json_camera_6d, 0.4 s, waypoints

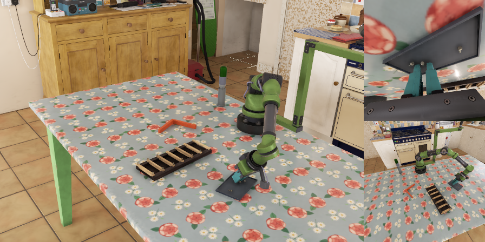R 209 208 1407, -32 53 79, -84 22 -50, 13. Camera 814, 2 -90 -43
{"arm": {"position": [0.209, 0.208, 1.407], "rotation": [0.437, 0.821, -0.369, -0.839, 0.224, -0.496], "gripper": 0.013}}

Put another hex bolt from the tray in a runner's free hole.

{"arm": {"position": [0.208, 0.208, 1.406], "rotation": [0.437, 0.821, -0.369, -0.839, 0.224, -0.496], "gripper": 0.000}}
